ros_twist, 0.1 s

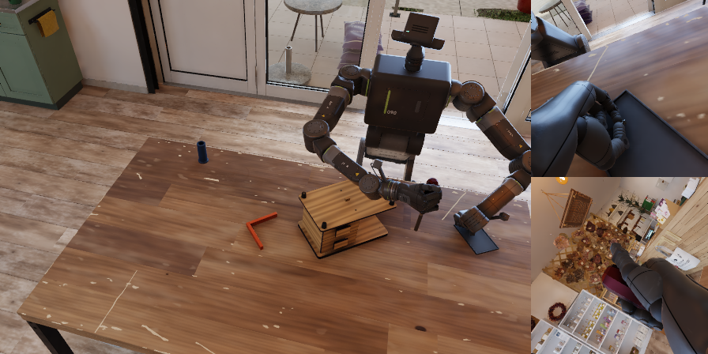R 580 130 1184, -35 89 28, 94 33 11, 0, tips 66 97 77, 21 33 81, 5 28 67, -11 26 61, -27 36 71. L 327 335 757, -5 27 -96, 98 19 0, 0, tips 18 -41 104, 20 -54 106, 7 -45 62, -10 -43 56, -22 -42 51. Base. Camera 1574 -128 2065, -70 -20 -69, -27 96 -1

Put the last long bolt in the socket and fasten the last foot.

right_twist: {linear: {x: 0.000, y: 0.000, z: 0.000}, angular: {x: 0.00, y: 0.00, z: 0.00}}
right_gripper: {position: 0.000}
right_thumb: {thumb_x: 0.000, thumb_y: 0.000, thumb_z: 0.000}
right_index: {index_x: 0.000, index_y: 0.000, index_z: 0.000}
right_middle: {middle_x: 0.000, middle_y: 0.000, middle_z: 0.000}
right_ring: {ring_x: 0.000, ring_y: 0.000, ring_z: 0.000}
right_little: {little_x: 0.000, little_y: 0.000, little_z: 0.000}
left_twist: {linear: {x: -0.001, y: 0.004, z: 0.042}, angular: {x: 0.00, y: 0.00, z: 0.00}}
left_gripper: {position: 0.000}
left_thumb: {thumb_x: 0.003, thumb_y: 0.010, thumb_z: 0.001}
left_index: {index_x: 0.000, index_y: 0.000, index_z: 0.000}
left_middle: {middle_x: 0.000, middle_y: 0.000, middle_z: 0.000}
left_ring: {ring_x: 0.000, ring_y: 0.000, ring_z: 0.000}
left_little: {little_x: 0.000, little_y: 0.000, little_z: 0.000}
cmd_vel: {linear: {x: 0.000, y: 0.000}, angular: {z: 0.00}}
